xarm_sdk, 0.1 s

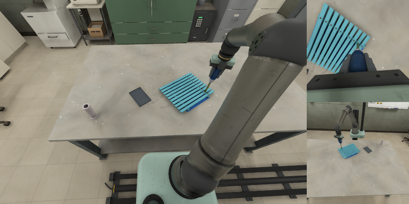R 538 -225 178, 1 0 -100, -30 -96 -1, 33. Base. Camera 5 148 670, 57 -1 -82, -2 -100 0
arm.set_servo_cartesian([538.1, -225.1, 177.9, -179.7, -0.3, -17.2])
arm.set_gripper_position(258)
base.move(0.0, 0.0, 0.0)

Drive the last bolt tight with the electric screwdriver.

arm.set_servo_cartesian([538.1, -225.2, 180.6, -179.6, -0.3, -17.2])
arm.set_gripper_position(182)
